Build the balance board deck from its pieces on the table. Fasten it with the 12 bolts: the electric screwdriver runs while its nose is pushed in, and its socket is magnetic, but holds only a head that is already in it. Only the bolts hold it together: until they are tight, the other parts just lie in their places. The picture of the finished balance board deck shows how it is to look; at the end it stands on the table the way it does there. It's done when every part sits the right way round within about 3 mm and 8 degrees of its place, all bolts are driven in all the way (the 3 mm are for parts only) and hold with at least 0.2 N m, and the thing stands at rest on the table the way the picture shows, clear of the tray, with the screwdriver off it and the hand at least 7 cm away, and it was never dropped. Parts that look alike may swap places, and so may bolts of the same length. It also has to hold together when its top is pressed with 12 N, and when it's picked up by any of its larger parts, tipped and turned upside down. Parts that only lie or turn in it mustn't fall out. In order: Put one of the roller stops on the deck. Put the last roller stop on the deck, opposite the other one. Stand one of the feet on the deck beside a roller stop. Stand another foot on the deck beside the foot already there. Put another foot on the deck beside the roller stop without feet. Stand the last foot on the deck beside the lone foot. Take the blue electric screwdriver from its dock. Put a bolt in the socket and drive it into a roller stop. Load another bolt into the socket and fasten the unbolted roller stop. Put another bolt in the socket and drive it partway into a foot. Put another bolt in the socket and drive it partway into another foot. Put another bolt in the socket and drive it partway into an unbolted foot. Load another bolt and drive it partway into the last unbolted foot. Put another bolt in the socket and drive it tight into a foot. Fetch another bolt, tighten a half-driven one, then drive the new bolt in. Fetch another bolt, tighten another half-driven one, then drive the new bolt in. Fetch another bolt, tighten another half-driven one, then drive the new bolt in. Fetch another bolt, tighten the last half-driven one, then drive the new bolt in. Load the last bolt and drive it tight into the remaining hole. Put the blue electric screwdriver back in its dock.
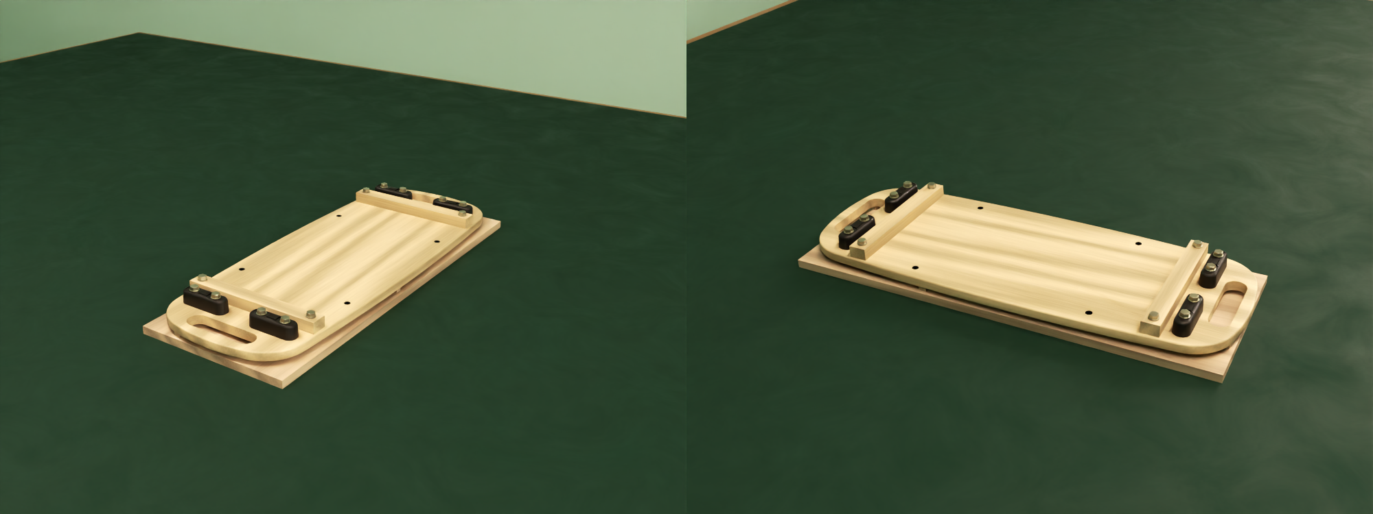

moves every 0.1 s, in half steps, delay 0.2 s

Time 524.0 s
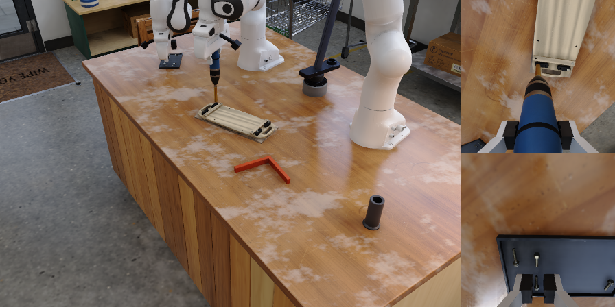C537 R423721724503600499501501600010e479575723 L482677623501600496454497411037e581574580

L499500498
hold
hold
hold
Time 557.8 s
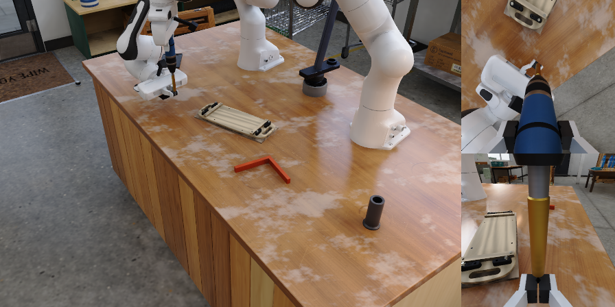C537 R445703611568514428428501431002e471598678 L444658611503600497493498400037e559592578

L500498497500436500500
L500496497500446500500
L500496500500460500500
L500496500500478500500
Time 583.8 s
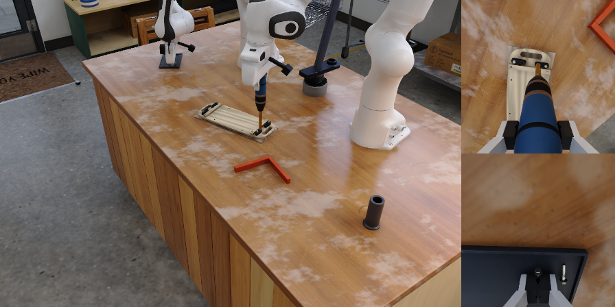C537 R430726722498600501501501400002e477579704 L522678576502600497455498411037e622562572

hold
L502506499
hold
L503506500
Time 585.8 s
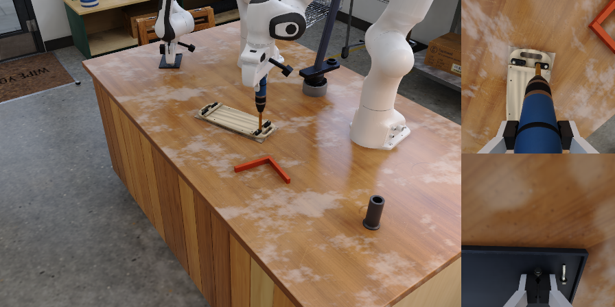C537 R430726722498600501501501400002e477579704 L523679576501600497455498411037e621562572

hold
hold
L502508499
hold
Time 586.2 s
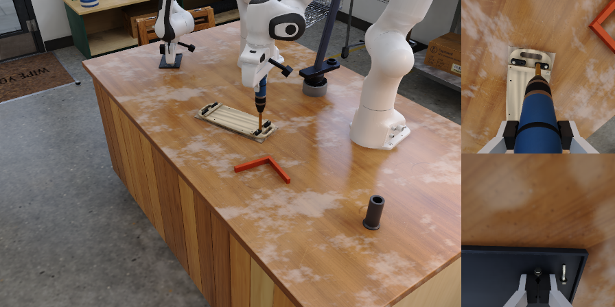C537 R430726722498600501501501400002e477579704 L522679576502600497455498411037e621562572

hold
hold
hold
hold
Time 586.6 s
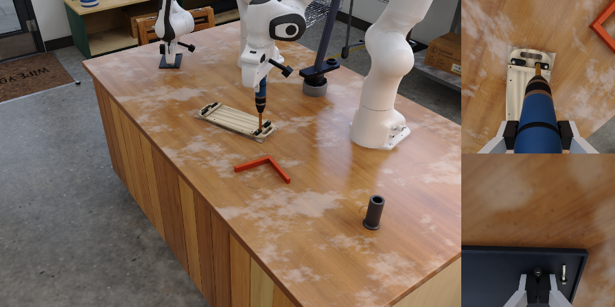C537 R430726722498600501501501400002e477579704 L522679576502600498455499411037e621562572

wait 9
L503504500
L502502499
L498500501499500498500
L492500506497500495500
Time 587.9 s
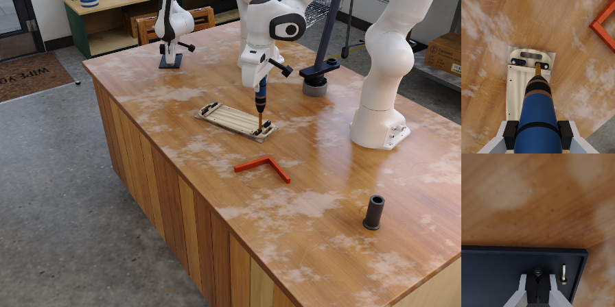C537 R430726722498600501501501400002e477579704 L522679576501600498455498411037e621562572

L486500512491500491500
L480504517490500485500
L474504519486500480500
L471506521486502480500
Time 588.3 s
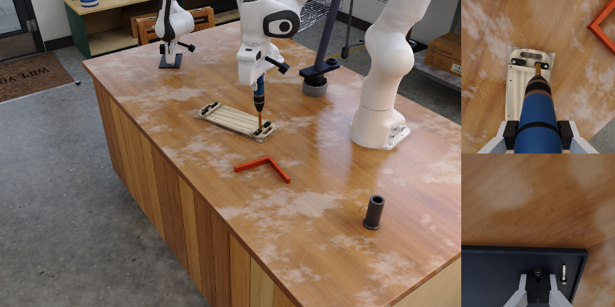C537 R430726722498600501501501400002e477579704 L520679577507600493455497411037e618562572

L469506522486502480500
L469508522486500480500
L469510522487500482500
L469510522487500482500
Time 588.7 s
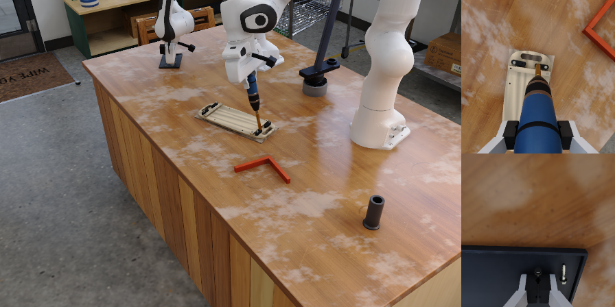C537 R430726722498600501501501400002e477579704 L514680581523596482454495411037e604564574

L469512522487500482500
L471514521486500480500
L476510517487502482500
L480506514491500487500
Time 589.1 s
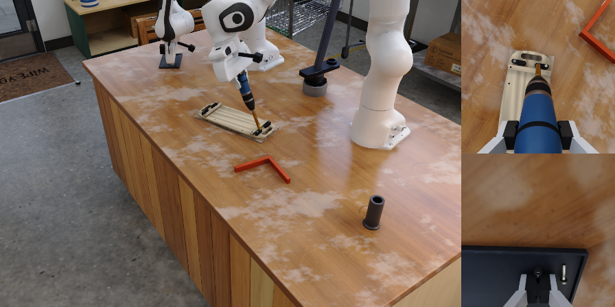C537 R430726722498600501501501400002e477579704 L508682586537589473454492412037e589569576

L485500510493500490500
L492500506495500493500
L497494502
L500488500
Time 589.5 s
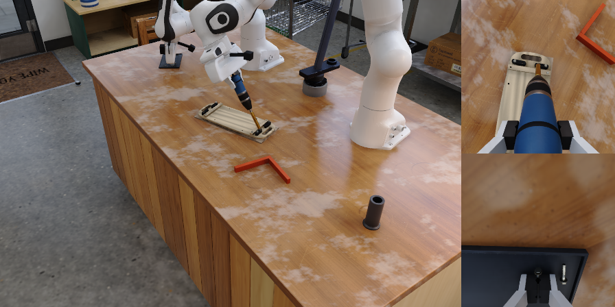C537 R430726722498600501501501400002e477579704 L504684588545583467453491412037e579575578

L506480491505500507500
L518474480509500516500
L528468468516500526500
L537464462522500531500
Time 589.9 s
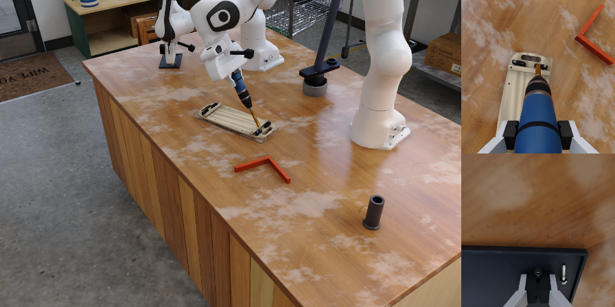C537 R430726722498600501501501400002e477579704 L505681587542585469453491412037e580574577

L541468454525500536500
L544476452525500536500
L542486455523498533500
L538494461520498528500
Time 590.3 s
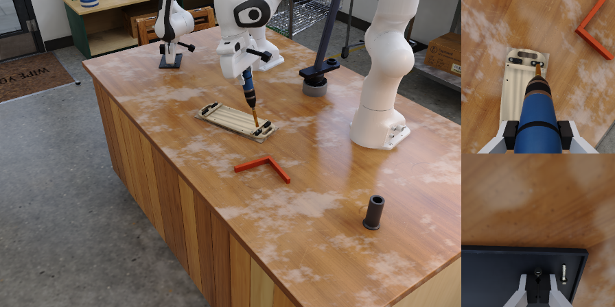C537 R430726722498600501501501400002e477579704 L512675579520597484454494411037e602565574

L529498472513500518500
L516502484507500510500
L505504494
hold
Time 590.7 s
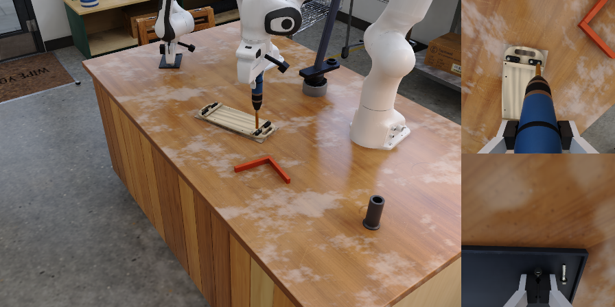C537 R430726722498600501501501400002e477579704 L520674572502600497455498411037e621562572

L500500500
hold
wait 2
L500498500501500502500
hold
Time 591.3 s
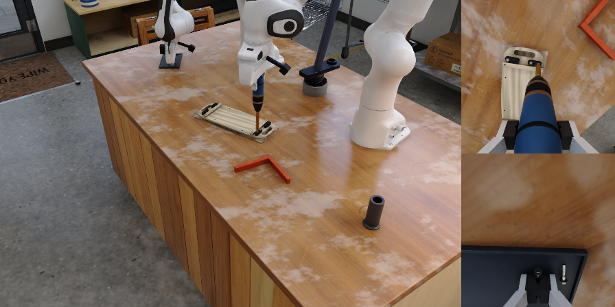C537 R430726722498600501501501400002e477579704 L520675572501600497455498411037e621562572

hold
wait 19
L502500499
L503504498
L503506498
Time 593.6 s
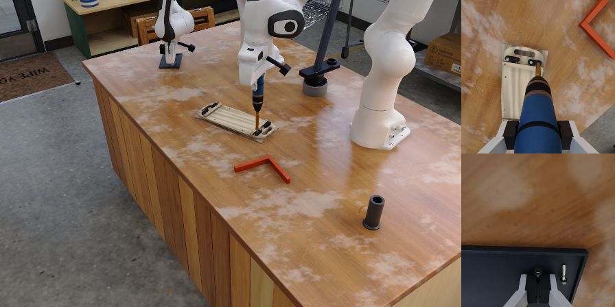C537 R430726722498600501501501400002e477579704 L520675572501600498455498411037e622562572

L502506499
L500506500
L500506500
L500504500
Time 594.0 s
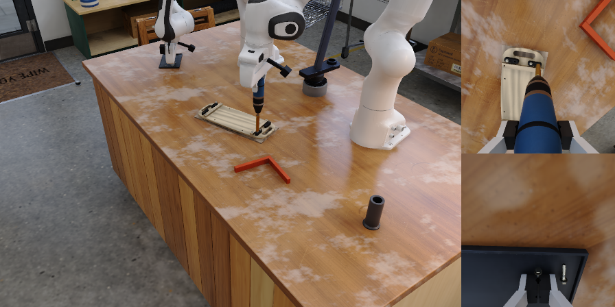C537 R430726722498600501501501400002e477579704 L520677571501600498455498411037e621562572

hold
L499504498
hold
L500504500
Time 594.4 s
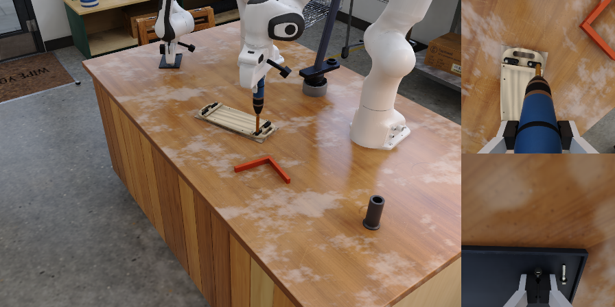C537 R430726722498600501501501400002e477579704 L520678571501600498455498411037e620562572

L500506500
hold
L502506499
hold
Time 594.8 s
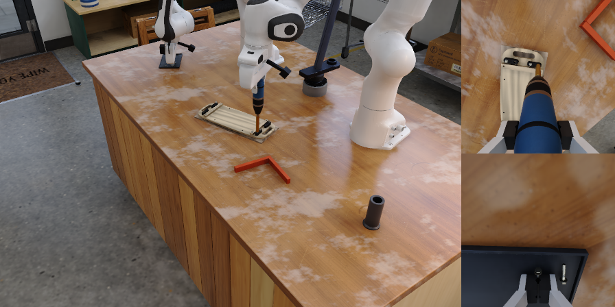C537 R430726722498600501501501400002e477579704 L520678571501600498455499411037e620562572

hold
hold
hold
hold
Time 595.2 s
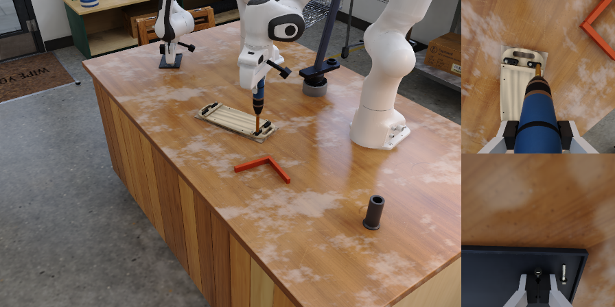C537 R430726722498600501501501400002e477579704 L520678571501600498455498411037e620562572

L501506502
hold
L500506500
hold
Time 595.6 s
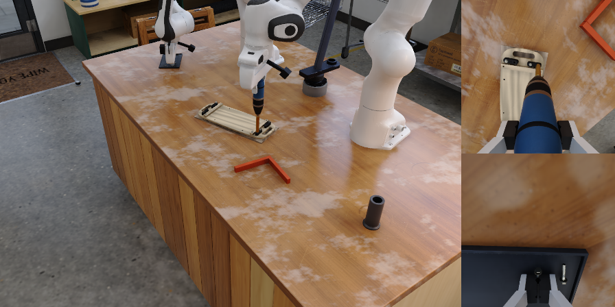C537 R430726722498600501501501400002e477579704 L520678571501600497455498411037e620562572

hold
hold
hold
hold
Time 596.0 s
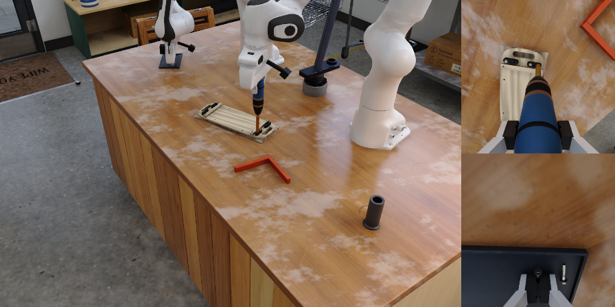C537 R430726722498600501501501400002e477579704 L520678571501600498455498411037e620562572

hold
L500506500
hold
hold
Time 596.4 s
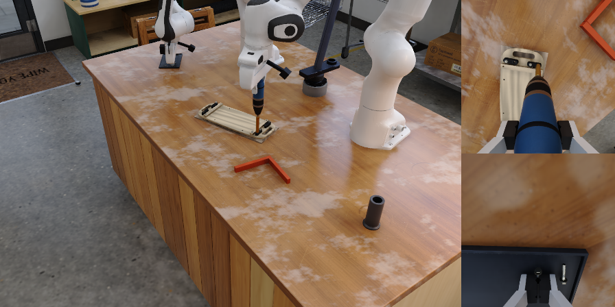C537 R430726722498600501501501400002e477579704 L520678571501600498455498411037e620562572

L503506500
hold
hold
hold
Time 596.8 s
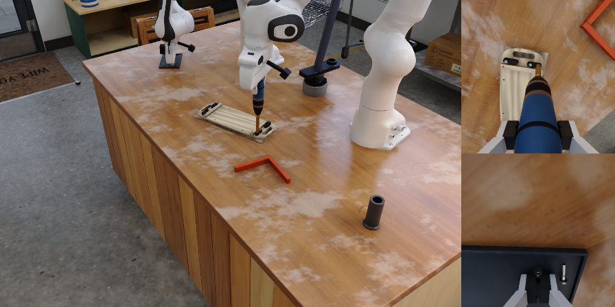C537 R430726722498600501501501400002e477579704 L520679571501600498455498411037e619562572

hold
L502506499
hold
L500508500
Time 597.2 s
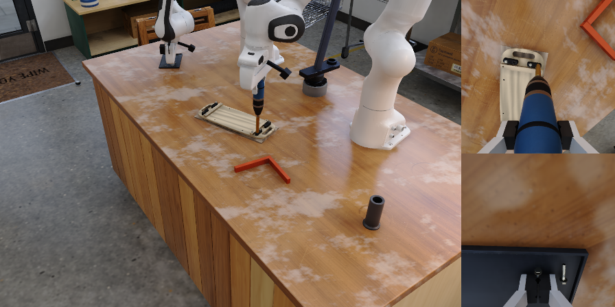C537 R430726722498600501501501400002e477579704 L520679571501600498455498411037e620562572

hold
L500508500
hold
hold
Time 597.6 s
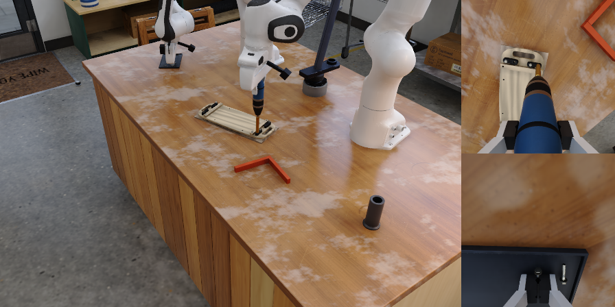C537 R430726722498600501501501400002e477579704 L520679571501600498456498410037e619562572

L503506500
hold
hold
hold
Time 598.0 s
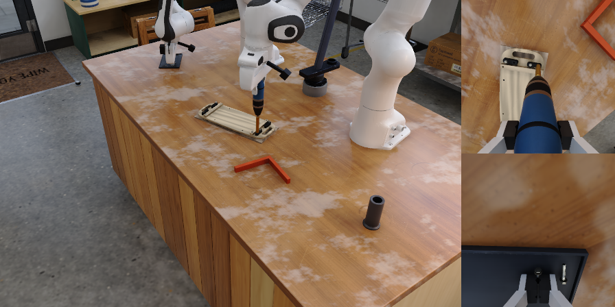C537 R430726722498600501501501400002e477579704 L520679571501600498455498411037e619562572

hold
hold
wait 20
L500502500
R500498500 L498500501499500498500
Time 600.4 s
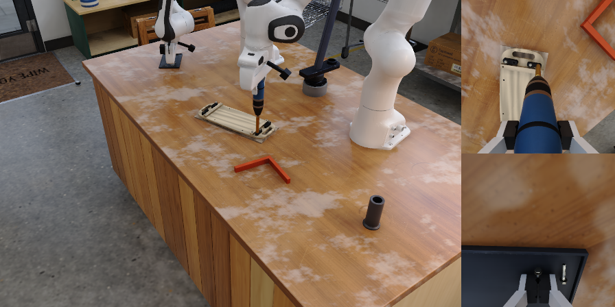C537 R430726722498600501501501400002e477579704 L520679571501600498455498411037e619562572

R500492500 L493498505497500495500
R499482498 L487500509494500492500
R501472494500502497500 L476500515490500485500
R503466483500506490500 L469502519487500482500
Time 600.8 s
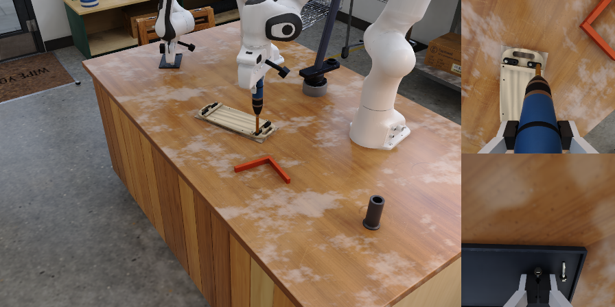C537 R430725722498600501501501400002e477578704 L519678572503600496455498411037e618562572

R507466465499512478500 L467502523484500482500
R511470443498518467500 L469504525486500480500
R513478422496524456500 L469506525487502482500
R516484408493528449500 L467508523487502482500
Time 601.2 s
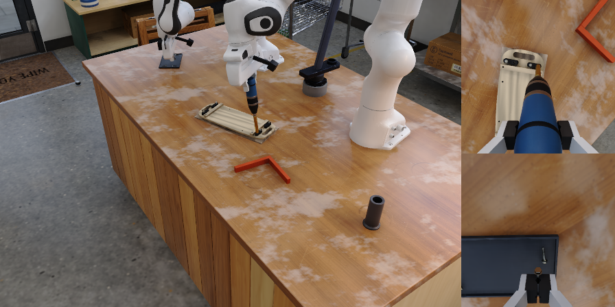C537 R431718717509600500494500400002e486574702 L513679576518597485455494411037e607564573

R515486396489530444500 L469510525487500482500
R514486392485530444500 L470512524489500481500
R514486389482530447500 L472512522488500479500
R513486390478530452500 L477512519487500482500
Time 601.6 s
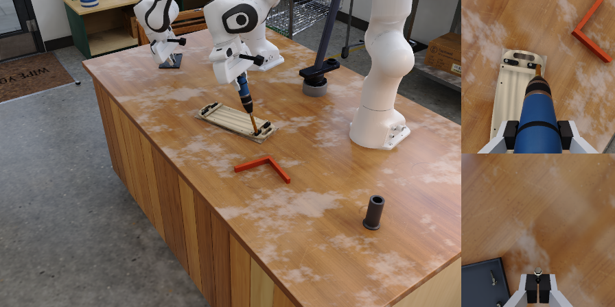C537 R434714697543590490473502404002e486575697 L507681580532591474454492412037e592568574

R513486388478528455500 L482506513490500485500
R512488386475528459500e463540475 L487500509493500490500
R511488387475526461500 L490496507495500493500
R510488390476524466500 L495494503
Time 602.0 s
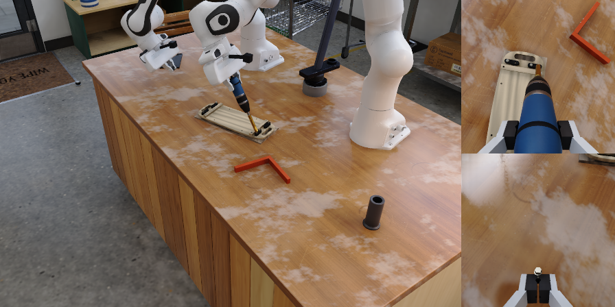C537 R437711673566568468454503411002e479582691 L502683584543584468453490412037e580574576

R508488391478522472500 L498488501
R508488391477520475500 L495480503500498500500
R508486391479518478500 L487470509501494502500
R510486390481518479500 L474460519505484507500
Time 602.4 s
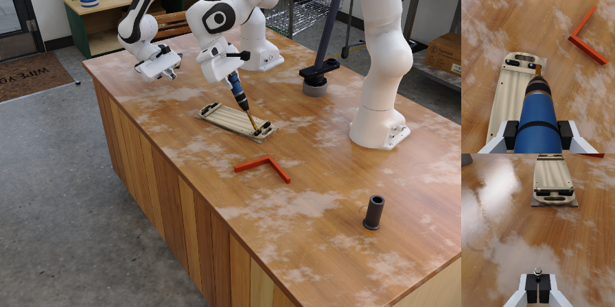C537 R439709651573545449441503419002e473589687 L501682585544583467453490412037e578575577

R511486387481516484500 L458452530506474513500
R511488387482514486500 L441450537507464517500
R513486388484514487500e500522473 L425450543509458520500
R515490396487512489500 L415448543509452523500
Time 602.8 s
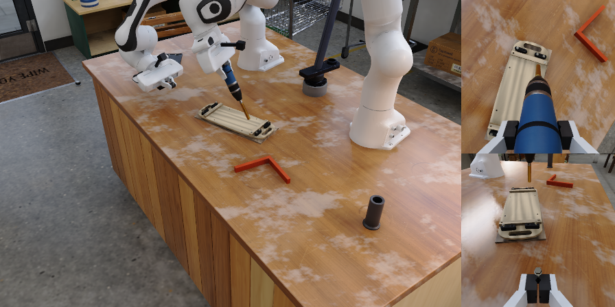C537 R441706628572528437434502425002e471594683 L494673589542587476467490406037e578575576

R516492408489510491500 L412448538506450525500
R515496428491508494500 L412448531504452527500
R515500445495506496500 L409448523502452528500
R511500463496506498500 L406448516500452527500
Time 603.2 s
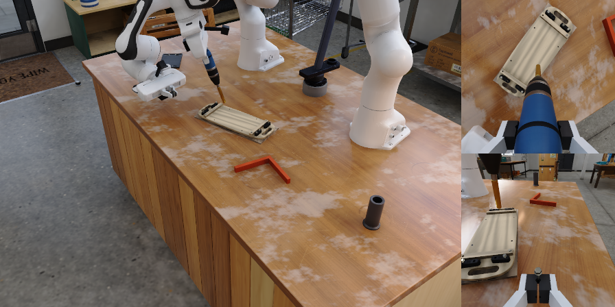C537 R445704607570517430429502429002e471598678 L476663598531595494504492400037e574578577

R508502480 L404450507497454527500
R504502492 L414458500496458525500
L430472498495466521500
L450490499496476515500
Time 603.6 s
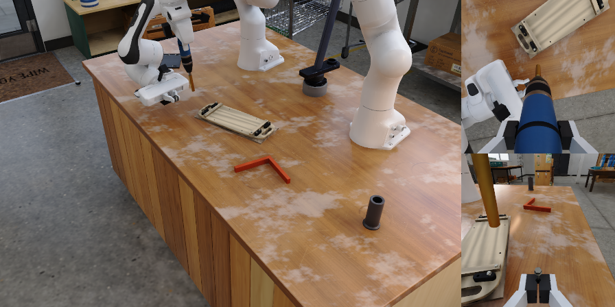C537 R447704601568514428427502431002e472599676 L456652600513599501540496409037e568582577

L470504499497486510500
L487510499
L496512501
L499508498
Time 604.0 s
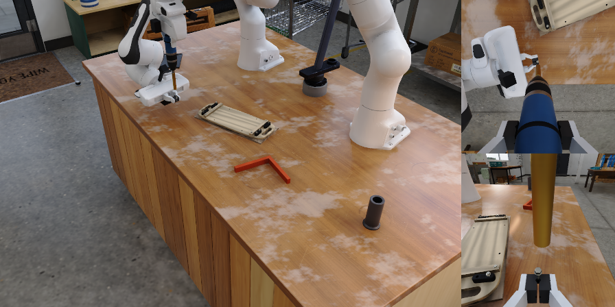C537 R447704600568514428427502431002e472599676 L447650600503600500555498416037e564586579

hold
hold
hold
hold
hold
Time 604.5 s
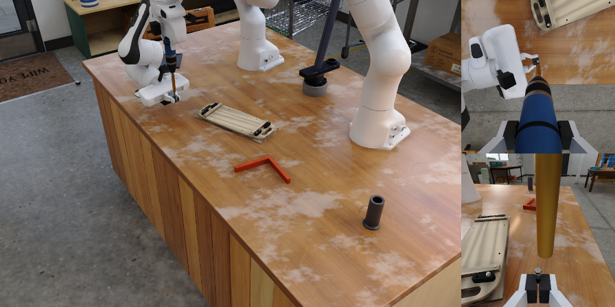C537 R447704600568514428427502431002e472599676 L447652600503600500554498416037e564586579

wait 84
L501500502
L503506500
L504512502
L504516502
L505516504
L504514502
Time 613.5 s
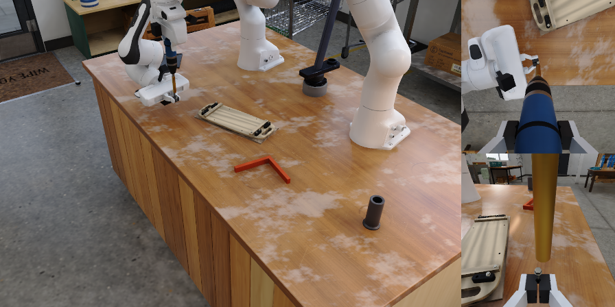C537 R447704600568514428427502431002e472599676 L447654600503600500554498416037e564586579

R500498500 L503510500
L500508500
L500506500500508500500
L501504502500526500500
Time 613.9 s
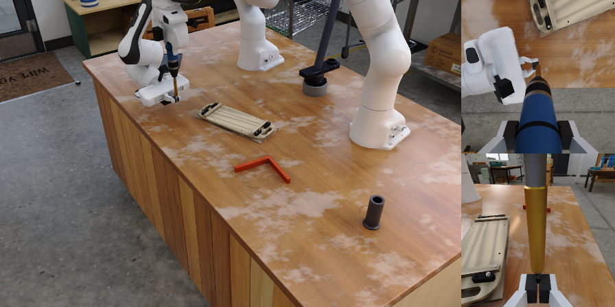C537 R447704600568514428427502431002e472599676 L448657601503600500554498416037e564586579

L500504500500546500500
L500502500500562500500
L500502500500570500500
L500502500500574500500
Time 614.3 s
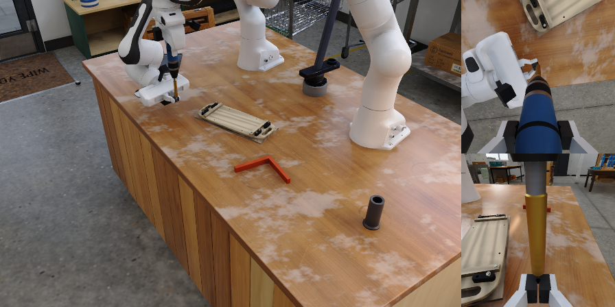C537 R447704601568515428427502432001e472599676 L448658601503600499537498407037e564586578

L500502500500574500500
L502502499502574499500
L502502499502568499500
L500502500500554500500
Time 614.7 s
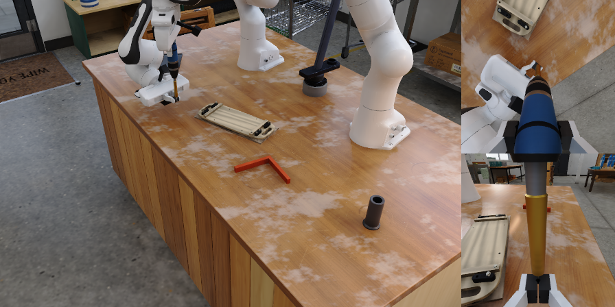C537 R447704600568515428427502432001e472599676 L448658601502600497482498402037e563587577

L500502500500536500500
hold
hold
L500502500500500500500
